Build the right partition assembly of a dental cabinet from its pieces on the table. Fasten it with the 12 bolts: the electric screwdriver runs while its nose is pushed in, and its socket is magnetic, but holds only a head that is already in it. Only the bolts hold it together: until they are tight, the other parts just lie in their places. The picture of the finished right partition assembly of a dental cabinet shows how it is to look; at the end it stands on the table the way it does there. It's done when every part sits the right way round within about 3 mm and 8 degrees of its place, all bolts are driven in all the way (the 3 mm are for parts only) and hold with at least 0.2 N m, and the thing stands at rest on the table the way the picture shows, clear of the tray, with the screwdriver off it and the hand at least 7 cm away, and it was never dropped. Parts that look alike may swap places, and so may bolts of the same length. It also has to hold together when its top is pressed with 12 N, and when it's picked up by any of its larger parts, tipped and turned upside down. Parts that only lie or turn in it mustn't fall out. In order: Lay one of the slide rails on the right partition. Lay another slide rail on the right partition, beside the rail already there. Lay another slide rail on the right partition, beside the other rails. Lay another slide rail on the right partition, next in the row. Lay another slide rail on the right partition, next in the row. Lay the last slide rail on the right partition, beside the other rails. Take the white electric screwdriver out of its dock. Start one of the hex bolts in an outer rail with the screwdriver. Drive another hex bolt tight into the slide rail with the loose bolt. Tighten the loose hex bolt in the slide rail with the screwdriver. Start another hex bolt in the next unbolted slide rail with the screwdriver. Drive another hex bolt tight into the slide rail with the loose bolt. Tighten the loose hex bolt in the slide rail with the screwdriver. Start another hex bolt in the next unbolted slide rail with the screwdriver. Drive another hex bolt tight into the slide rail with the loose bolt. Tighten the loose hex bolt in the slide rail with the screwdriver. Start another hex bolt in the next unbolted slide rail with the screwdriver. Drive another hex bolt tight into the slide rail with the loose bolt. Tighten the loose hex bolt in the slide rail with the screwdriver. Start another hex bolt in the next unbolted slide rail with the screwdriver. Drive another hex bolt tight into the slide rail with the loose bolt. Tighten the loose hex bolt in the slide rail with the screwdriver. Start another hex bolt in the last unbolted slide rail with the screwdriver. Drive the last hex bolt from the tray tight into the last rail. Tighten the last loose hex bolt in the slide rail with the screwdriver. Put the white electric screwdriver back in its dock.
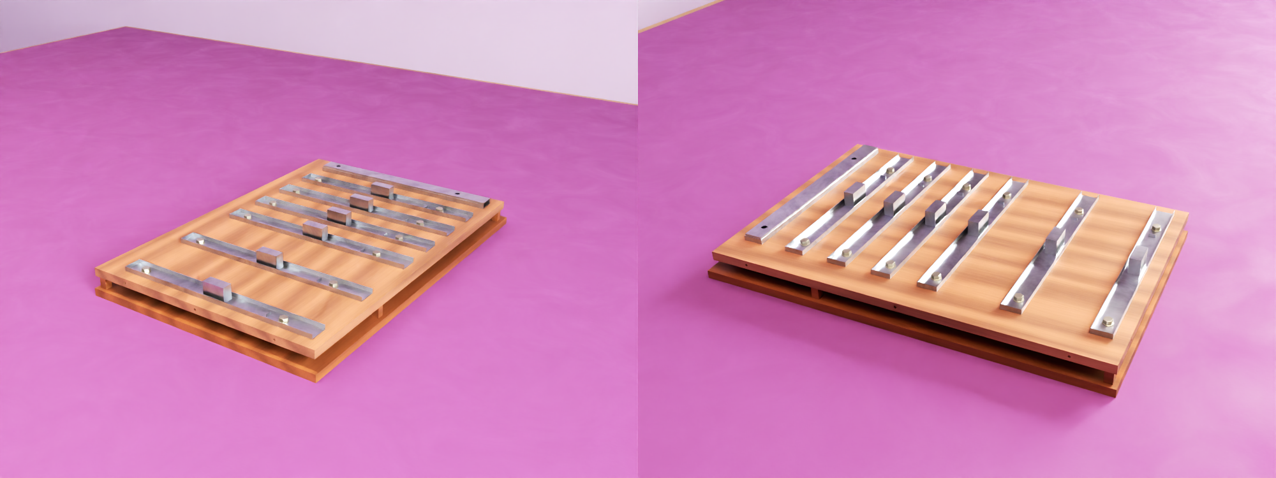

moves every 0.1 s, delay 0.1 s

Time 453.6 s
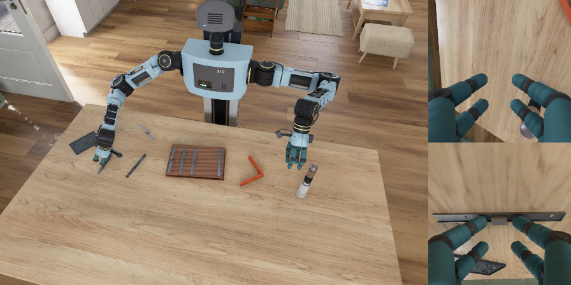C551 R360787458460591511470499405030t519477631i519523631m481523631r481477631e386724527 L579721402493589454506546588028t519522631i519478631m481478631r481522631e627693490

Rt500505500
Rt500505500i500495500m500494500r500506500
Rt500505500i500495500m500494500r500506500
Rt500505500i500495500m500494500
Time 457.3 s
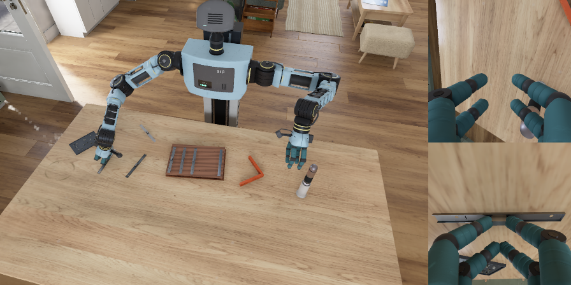C551 R360787458460591511470499405013t518485631i519514631m481506630r481494630e386724527 L579721402493589454506546588028t519522631i519478631m481478631r481522631e627693490

R500487501
R501484501
R501484499500498500500
R501485498500497499500
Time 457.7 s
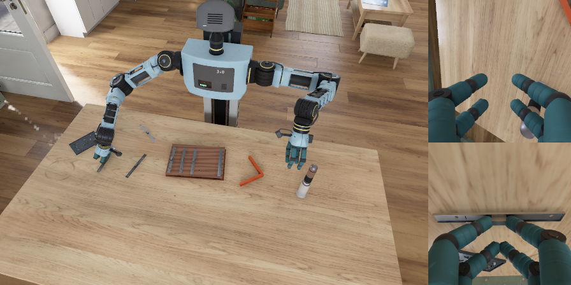C551 R360784458461591511470499405013t518485631i519514631m481506630r481494630e385723528 L579721402493589454506546588028t519522631i519478631m481478631r481522631e627693490

R504488491502491497500
R508491482503484495500
R515494473505475492500
R522494467505468490500
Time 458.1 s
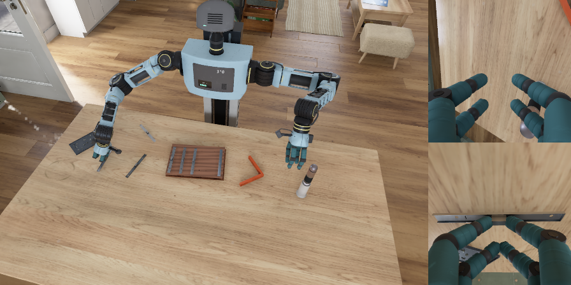C551 R361780455462592509479501402013t518485631i519514631m481506630r481494630e385722526 L579721402493589454506546588028t519522631i519478631m481478631r481522631e627693490

R529495465506463490500
R534495466505461490500
R540496468505460490500
R544496471504460490500
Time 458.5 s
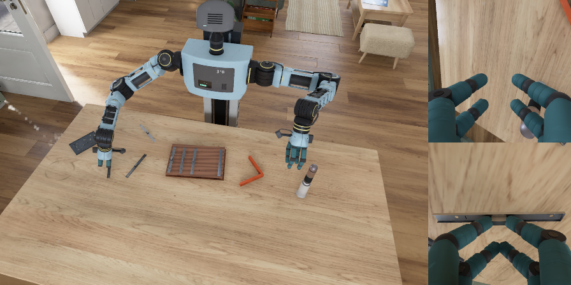C551 R370778444471596503518508402013t518485631i519514631m481506630r481494630e387724519 L579721402493589454506546588028t519522631i519478631m481478631r481522631e627693490

R548496475503460490500
R551496477503460491500
R555497481502460491500
R558497484501460492500
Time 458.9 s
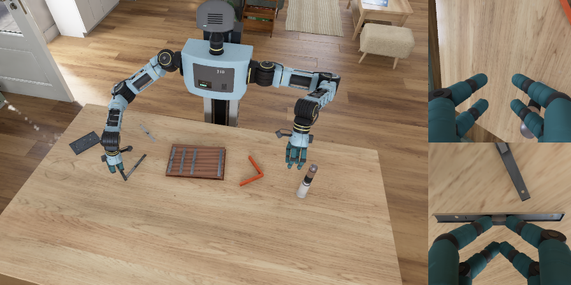C551 R385777435482598496561508421013t518485631i519514631m481506630r481494630e390725513 L579721402493589454506546588028t519522631i519478631m481478631r481522631e627693490

R560497487500460492500
R563497490500459492500
R564497494500459492500
R564497497499459492500
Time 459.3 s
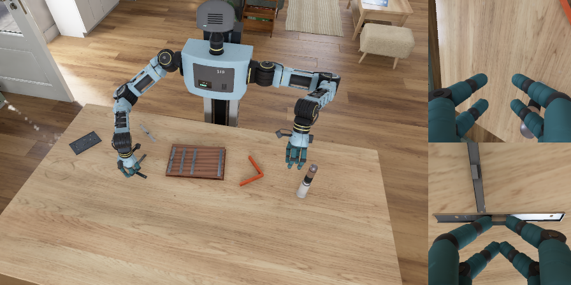C551 R405776431494599492590502457013t518485631i519514631m481506630r481494630e393726509 L579721402493589454506546588028t519522631i519478631m481478631r481522631e627693490

R565497501498460492500
R564498504497460493500
R565498507496460493500e508504491
R565498511495460493500
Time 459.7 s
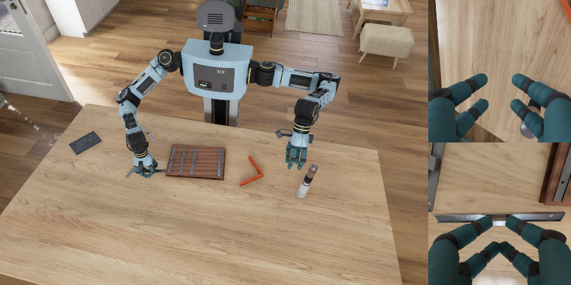C551 R427775430506599490600494503013t518485631i519514631m481506630r481494630e397729506 L579721402493589454506546588028t519522631i519478631m481478631r481522631e627693490

R564497514495460493500
R563498517494460493500
R560499520494460493500
R558499523493460493500
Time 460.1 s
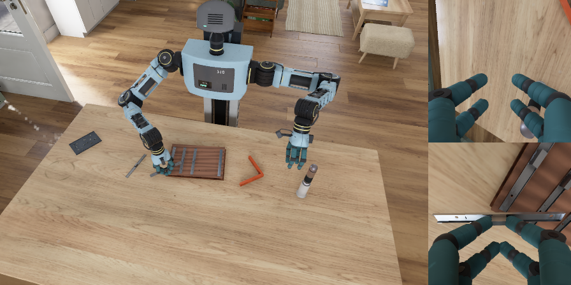C551 R448775434518598490587489548013t518485631i519514631m481506630r481494630e399730503 L580721402493589454506546588028t519522631i519478631m481478631r481522631e627694490

R555499526492460492500
R552499529491460492500t500507497
R548499532491461492500
R545500535490461492500
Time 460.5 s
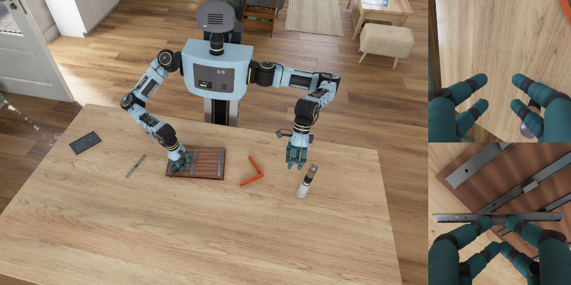C551 R467775441530595493555489583013t518485631i519514631m481506630r481494630e402733502 L580721402493589454506546588028t519522631i519478631m481478631r481522631e627694490

R537500533491466493500
R528499528492473494500t500506498
R517499520495482496500
hold
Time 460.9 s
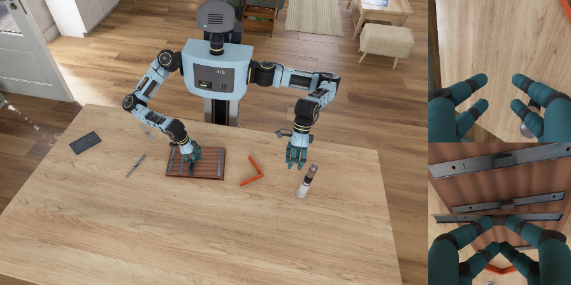C551 R480775452539592497517496598013t518485630i519514631m481506630r481494630e403735503 L580721402492589454506546588028t519522631i519478631m481478631r481522631e627694490

hold
hold
hold
hold
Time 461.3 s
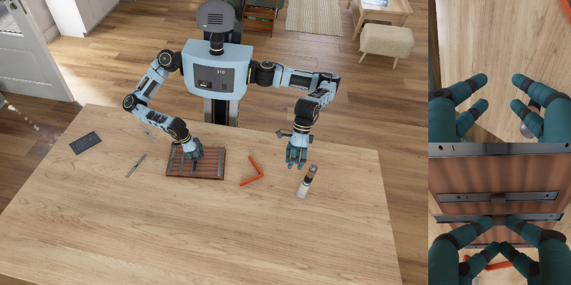C551 R482775454541591498509498600013t518485631i519514631m481506630r481494630e403736504 L580721402492589454506546588028t519522631i519478631m481478631r481522631e627694490

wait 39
R503502501
R511505501
R515509501
R514512501
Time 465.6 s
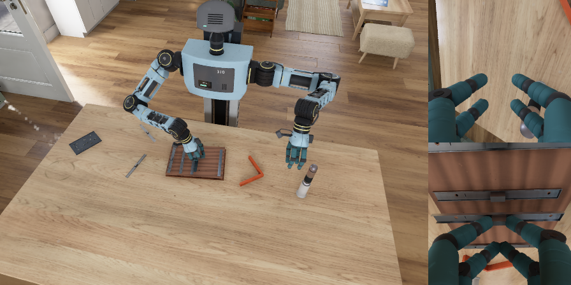C551 R484776454541591499509498600013t518485631i519514631m481506630r481494630e404736503 L580721402493589454506546588028t519522631i519478631m481478631r481522631e627694490

R509512501i500489496
R504509501
R501506501
R500504501500501500500
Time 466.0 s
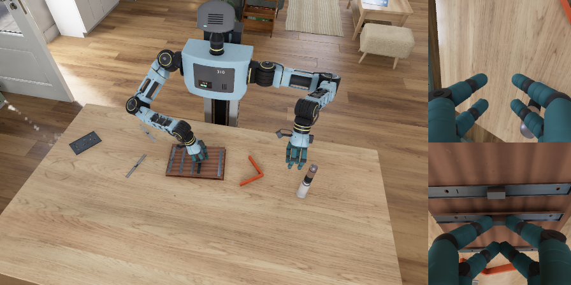C551 R487780454541591499509498600013t518485631i519514631m481506630r481494630e407738502 L580721402493589454506546588028t519522631i519478631m481478631r481522631e627694490

R499504501
R499503501
R499503501
hold
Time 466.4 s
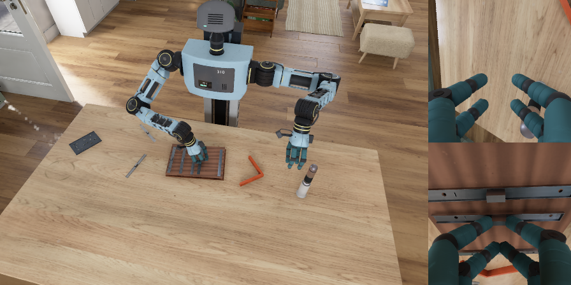C551 R487781454541591498510497599013t518485631i519514631m481506630r481494630e407739503 L580721402492589454506546588028t519522631i519478631m481478631r481522631e627694490

hold
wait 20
R499499501
hold
Rt500503499i500495498m500497498r500503498
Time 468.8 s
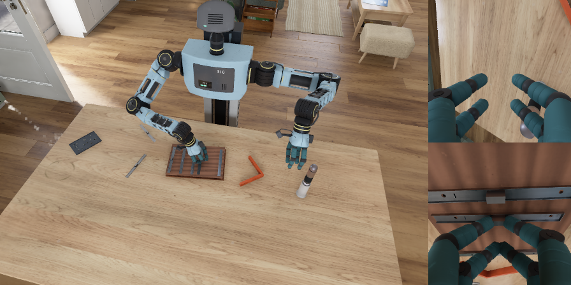C551 R487781454540591498510497599008t518487630i519511630m481504630r481495630e407739503 L580721402492589454506546588028t519522631i519478631m481478631r481522631e627694490

Rt500499500i500501500m500501500r500499500
Rt500497500i500503500m500503500r500497500
Rm500503500r500497500
Ri500502500
Rt500498501i500503501m500508501r500492501
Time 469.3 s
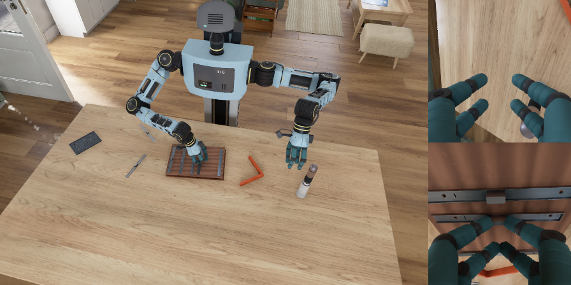C551 R487781454540591498510497599013t518484630i519513630m481507630r481493630e407739503 L580721402492589454506546588028t519522631i519478631m481478631r481522631e627694490

Ri500505501m500510501r500490501
Rt500498501m500509501r500491501
R500499502m500506500
Rr500497500
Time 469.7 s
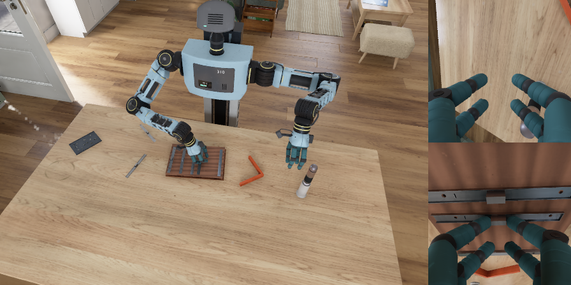C551 R487781454540591498510497599018t518483631i519517631m481515631r481485631e407739503 L580721402493589454506546588028t519522631i519478631m481478631r481522631e627694490

Rt500497500i500503500m500504500r500496500
R499499501r500497500
Rt500496500i500504500m500504500r500496500
Rm500503500
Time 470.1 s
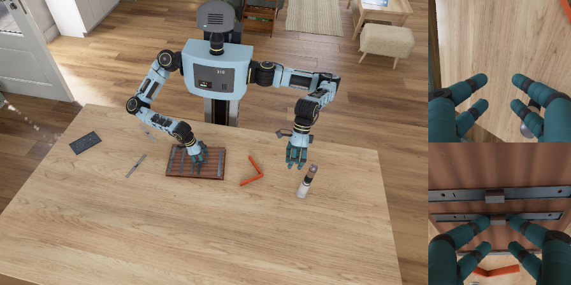C551 R487781454540591498510497599023t518480631i519520631m481519631r481480631e407739503 L580721402493589454506546588028t519522631i519478631m481478631r481522631e627694490

hold
R499499501
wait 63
R500499501
R500495501
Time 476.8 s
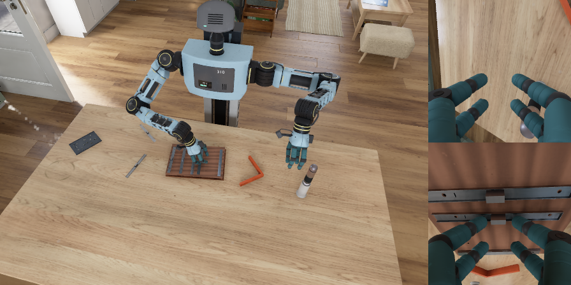C551 R487781454540591498510497599029t518477631i519522631m481522631r481478631e407738503 L580721402493589454506546588028t519522631i519478631m481478631r481522631e627694490

R500490501
R499487501
R499486501
R499486501
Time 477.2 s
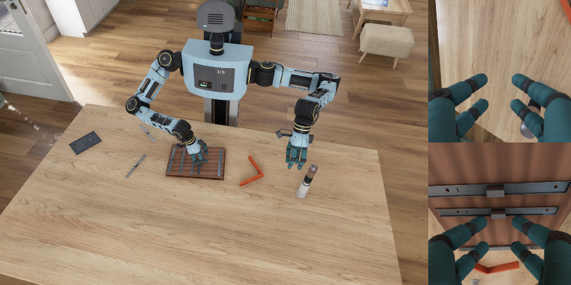C551 R487778454540591498510497599029t518477631i519522631m481522631r481478631e407738502 L580721402492589454506546588028t519522631i519478631m481478631r481522631e627694490

R497486501
R488489500500502500500
R477493500500504500500m500501500r500499500
R461497500500506500500
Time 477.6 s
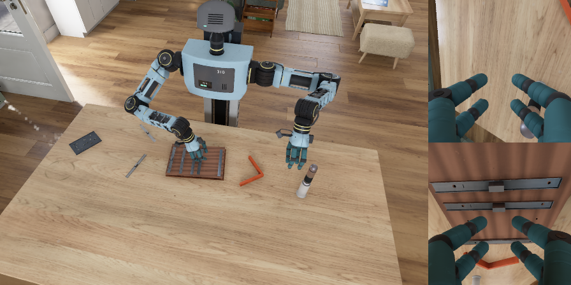C551 R485774454540591498511498599029t518477631i519522631m481522631r481478631e406736502 L580721402492589454506546588028t519522631i519478631m481478631r481522631e627694490

R449499500500507500500
R440500500500508500500
R436501500500508500500
R435502500500507500500
